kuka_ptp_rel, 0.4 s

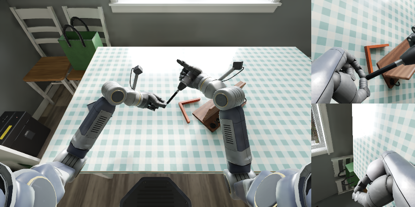R joints 41 23 -45 115 37 -55 127, 561 -102 270, 58 77 26, 64 -24 -73, 0, tips 15 22 124, 21 27 114, 6 39 74, -10 38 73, -22 37 72. L joints 30 33 -57 106 54 -78 86, 437 -51 142, -25 -89 -37, -79 -3 61, 0, tips 18 -38 106, 19 -51 108, 7 -44 66, -10 -41 59, -22 -41 54. Torso joints 505. Base. Head 0 53. Camera 108 0 597, 60 0 -80, 0 -100 0

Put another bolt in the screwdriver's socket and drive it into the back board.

R: PTP_REL {A1 -2.00, A2 1.49, A3 0.46, A4 0.81, A5 -5.15, A6 -3.42, A7 5.10}
L: PTP_REL {A1 -0.02, A2 0.03, A3 0.01, A4 0.15, A5 -0.02, A6 -0.09, A7 0.14}
